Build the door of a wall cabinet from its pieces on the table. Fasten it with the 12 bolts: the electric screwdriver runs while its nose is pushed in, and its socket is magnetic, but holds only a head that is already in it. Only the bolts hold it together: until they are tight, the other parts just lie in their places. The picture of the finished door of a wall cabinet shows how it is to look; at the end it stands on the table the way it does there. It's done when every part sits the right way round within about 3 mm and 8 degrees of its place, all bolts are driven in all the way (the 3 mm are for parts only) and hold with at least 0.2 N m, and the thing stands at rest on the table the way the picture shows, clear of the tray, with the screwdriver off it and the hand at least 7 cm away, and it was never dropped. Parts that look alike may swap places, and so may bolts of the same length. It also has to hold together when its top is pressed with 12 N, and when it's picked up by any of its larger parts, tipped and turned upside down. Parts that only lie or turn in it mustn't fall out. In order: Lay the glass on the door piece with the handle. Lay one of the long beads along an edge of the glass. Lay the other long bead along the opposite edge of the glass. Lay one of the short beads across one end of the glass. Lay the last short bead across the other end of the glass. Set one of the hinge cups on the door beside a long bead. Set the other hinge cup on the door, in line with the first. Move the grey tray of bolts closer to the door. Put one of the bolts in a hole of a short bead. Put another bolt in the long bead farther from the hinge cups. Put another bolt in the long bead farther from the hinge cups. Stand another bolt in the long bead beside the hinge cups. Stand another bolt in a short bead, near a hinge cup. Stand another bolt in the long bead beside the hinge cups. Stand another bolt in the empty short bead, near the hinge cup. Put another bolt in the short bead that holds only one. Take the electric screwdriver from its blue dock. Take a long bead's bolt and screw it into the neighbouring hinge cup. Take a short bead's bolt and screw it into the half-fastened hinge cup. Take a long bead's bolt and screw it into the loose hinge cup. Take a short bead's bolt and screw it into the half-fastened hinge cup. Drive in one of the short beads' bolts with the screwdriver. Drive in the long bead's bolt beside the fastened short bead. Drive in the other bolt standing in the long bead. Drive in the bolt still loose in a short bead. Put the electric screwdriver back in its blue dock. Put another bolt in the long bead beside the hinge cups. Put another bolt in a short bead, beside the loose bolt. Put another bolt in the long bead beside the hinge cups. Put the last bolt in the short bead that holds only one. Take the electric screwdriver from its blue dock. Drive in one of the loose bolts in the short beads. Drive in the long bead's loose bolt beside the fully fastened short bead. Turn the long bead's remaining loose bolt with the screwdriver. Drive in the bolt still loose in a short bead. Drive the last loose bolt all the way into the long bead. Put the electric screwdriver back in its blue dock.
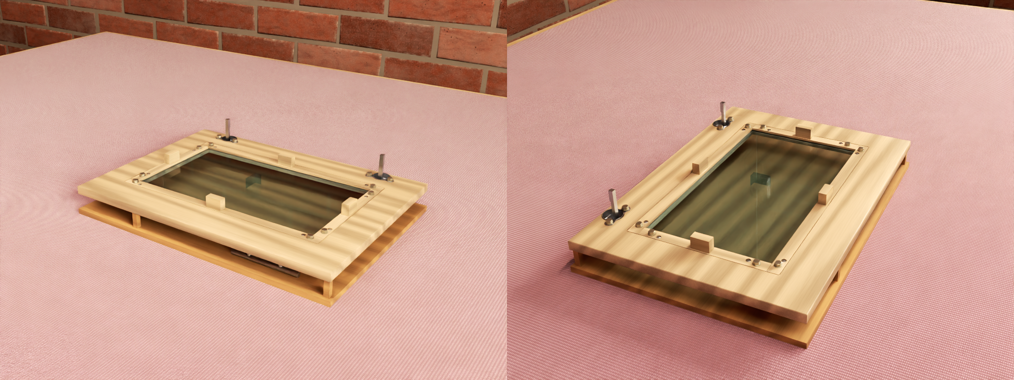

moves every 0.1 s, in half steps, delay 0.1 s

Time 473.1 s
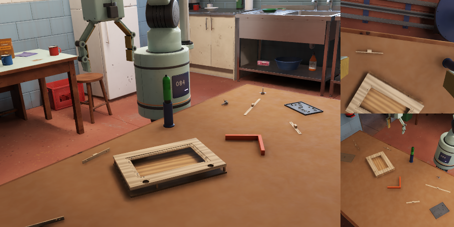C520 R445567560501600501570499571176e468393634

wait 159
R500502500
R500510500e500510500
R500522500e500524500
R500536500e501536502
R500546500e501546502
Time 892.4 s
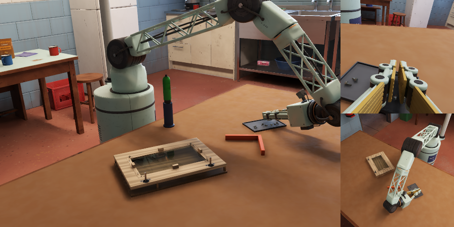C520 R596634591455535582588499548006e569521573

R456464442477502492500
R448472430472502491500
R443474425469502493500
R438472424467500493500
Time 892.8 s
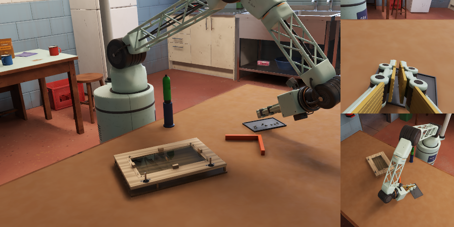C520 R585626577461552576590503544006e554499570

R438474424466500491500
R440480424466502491500
R440482422466502491500
R442484421466502491500
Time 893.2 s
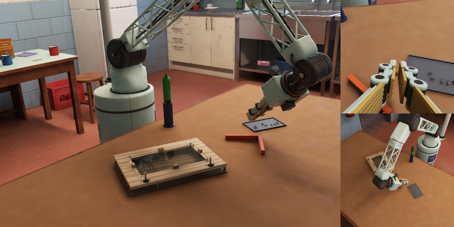C520 R571621561468570564592506540006e539481570

R440480424466502491500
R438482424466502491500
R438488424466504491500
R438492422466504491500
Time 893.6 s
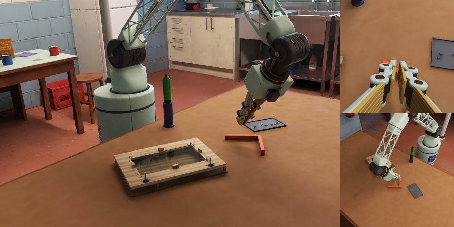C520 R560618547475583550593507535006e527469572

R440490422468504491500
R438488422468504489500
R435492421468506489500
R435496421466506489500
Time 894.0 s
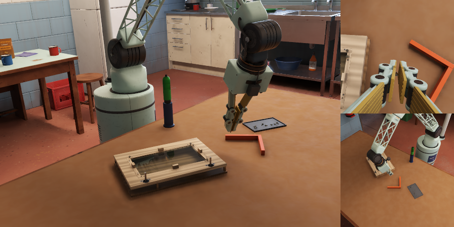C520 R544616528485594530596506528006e509455574

R438500422468506489500
R441500426468506489500
R445500425468506489500
R450502427470506490500
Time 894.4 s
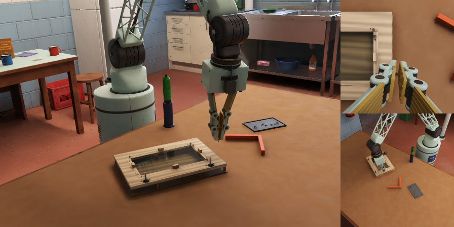C520 R533616514494599513597503523006e499449576

R457510438474506491500
R468516453481504493500
R482516474486502496500
R495512489
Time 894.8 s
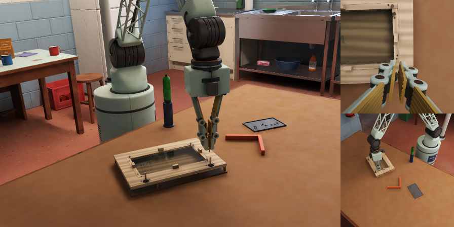C520 R524619502502600498598499519006e490446576

hold
R502502499
hold
hold
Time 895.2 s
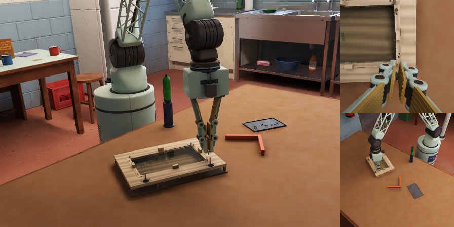C520 R524620501502600496598499519006e490446576

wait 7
R499502502
R499504511
R498508521
R496512528
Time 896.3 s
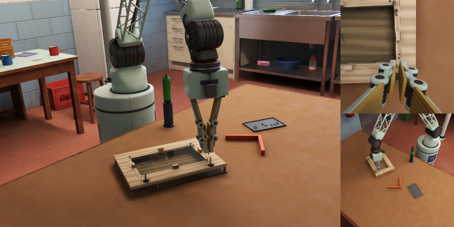C520 R524621503502600496598499519006e490445576

R494516531
R497520520
R498524509
R499520502
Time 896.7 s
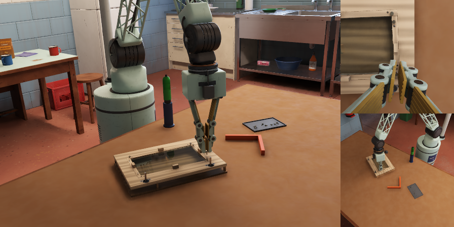C520 R523624508502600495598499519006e490445577

R498512501
R500508500
R502508499
R500506500
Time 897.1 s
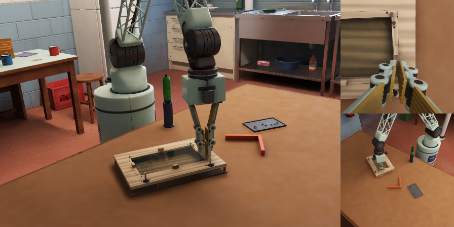C520 R523627508502600496598499519006e491447575

R499504498
hold
hold
hold
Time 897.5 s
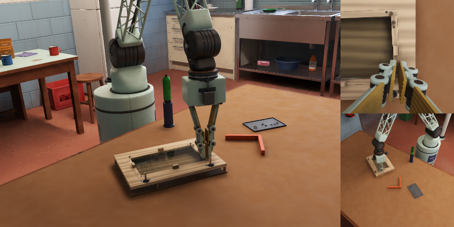C520 R523628508502600496598499519006e491447574

hold
hold
hold
hold
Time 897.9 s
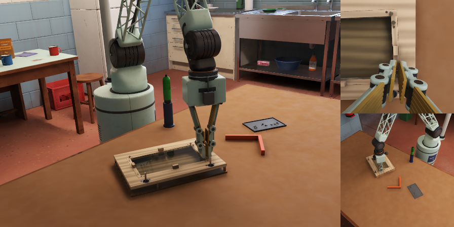C520 R523628508502600496598499519006e491447574

R499504498
R501504498500500500514
R501504498500500500505
R500502500
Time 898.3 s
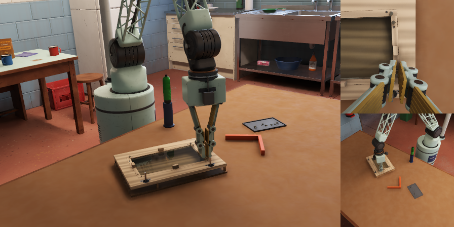C520 R523628508502600496598499519009e491448574

hold
hold
hold
hold
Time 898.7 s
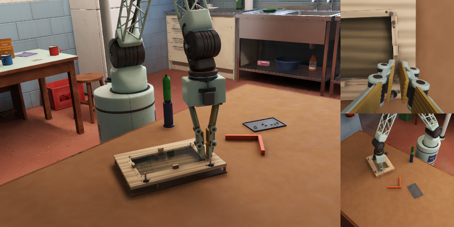C520 R523628508502600496598499519011e491447574

hold
R500500500
R500494500
R500486500
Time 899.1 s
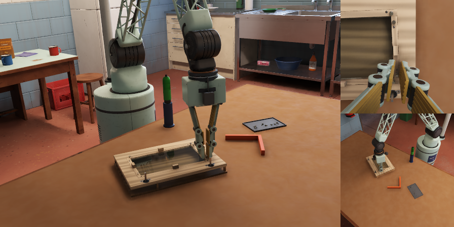C520 R523628508502600496598499519011e491447574

R499474498
R500468494
R505466480
R507472469
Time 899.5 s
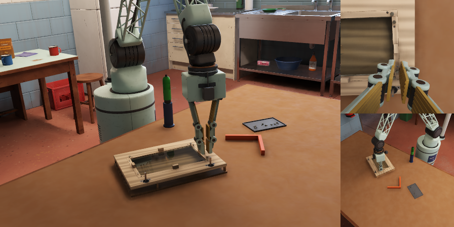C520 R523623507502600496598499519011e490445577

R505480467
R503486474
R502494485
hold
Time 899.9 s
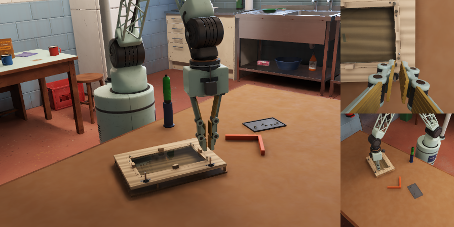C520 R524618501502600496598499519011e489445576

hold
hold
hold
hold
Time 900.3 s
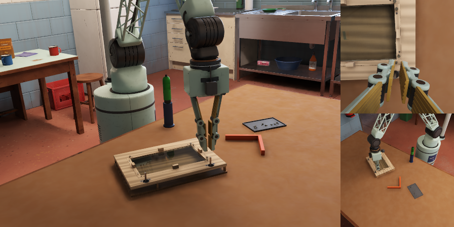C520 R524618501502600496598499519011e489445576

hold
hold
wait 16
R503498503
R506494507
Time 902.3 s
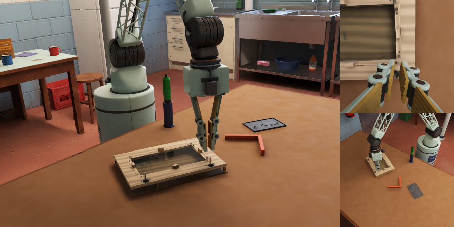C520 R524618501502600496598499519011e489445576

R518490520500500500489
R537492539
R556500557498498501500
R569506565
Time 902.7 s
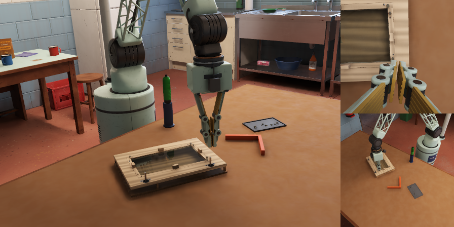C520 R530616507502600496598499519000e493443582

R575510572498496501500
R573510572
R574514574499498498500
R574516574501498496500
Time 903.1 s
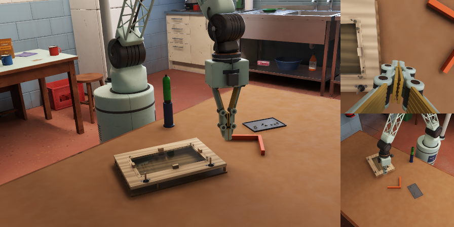C520 R544618520500600493598501521000e501442588

R576518576501496496500
R576514574
R578512573499496498500
R575512572
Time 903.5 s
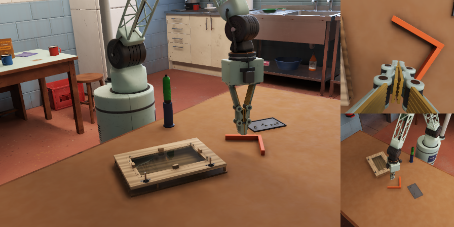C520 R560622536501600492597501523000e511442596

R572514575501498498500
R567514574501498496500
R567514574501496496500
R567514572
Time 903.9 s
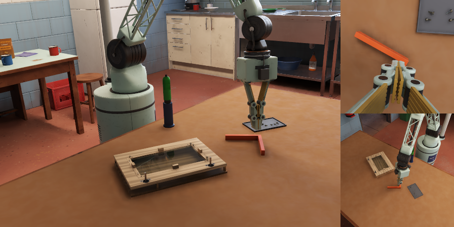C520 R576624552501599490597501525000e522444604

R569514572501496498500
R569514573
R566518568499498498500
R556518557
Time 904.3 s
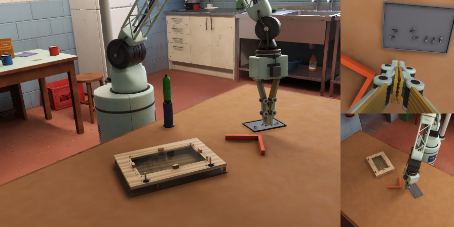C520 R593628569502599488596501527000e535447615

R538516539501498496500
R518516520
R504512507
hold
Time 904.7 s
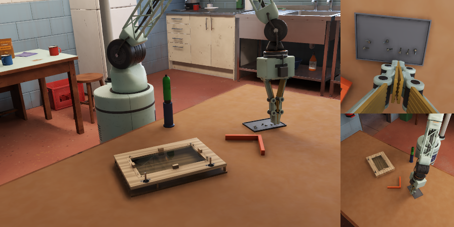C520 R600631576503599487596501528000e539449618

hold
hold
R500500500
hold
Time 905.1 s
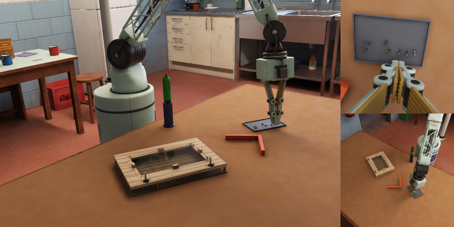C520 R600632576504599488596500528000e539449618

hold
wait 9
R499502504
R496502509
R496502514
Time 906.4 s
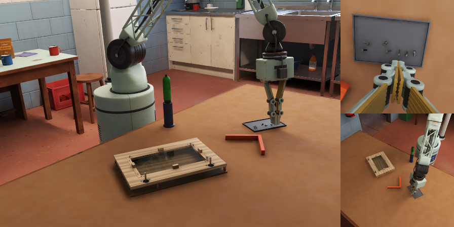C520 R599632577504599488596500528000e539449618

R494502516
R495506512
R498506507
R501506504
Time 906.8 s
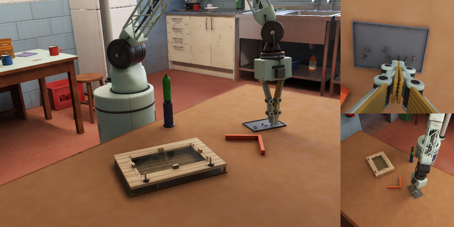C520 R598633580504599488596500528000e539449619

R501506502
R500506500
R500506500
R500506500
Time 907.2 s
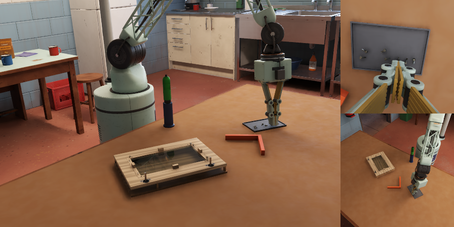C520 R599634580504599488596500528000e540449619

R500506500
hold
hold
hold
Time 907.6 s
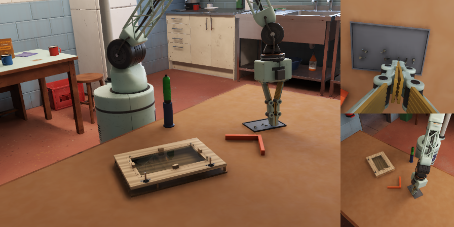C520 R599634580504599488596500528000e540450619

hold
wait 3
R499506504
R498506507
R497506511
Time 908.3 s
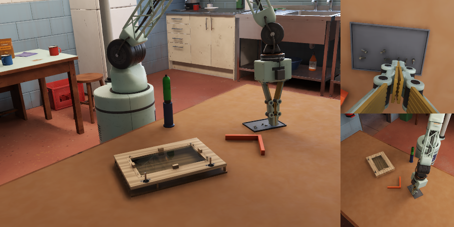C520 R598634580504599488596500528000e540449619

R494506514
R495504512
R496502507
R497500505
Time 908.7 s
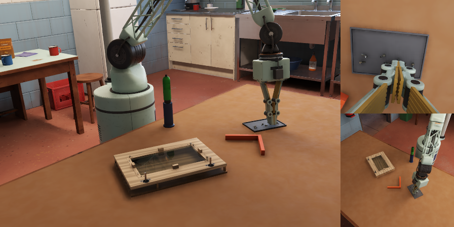C520 R598634583504599488596500528000e540449620

R498496501501498502514
R500492494501498502510
R504490484
R505492482
